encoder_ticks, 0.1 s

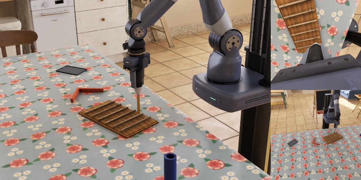R joints 7 30 100 -1 50 61, 451 -51 161, 0 -1 -100, -93 -38 0, 36. Torso joints 499. Base. Camera 1099 1287 773, -39 -83 -40, -90 44 -3
2130,2391,3186,2040,2616,2744,36,499,0,0,2048

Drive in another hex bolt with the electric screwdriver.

2134,2392,3185,2042,2616,2740,0,499,0,0,2048
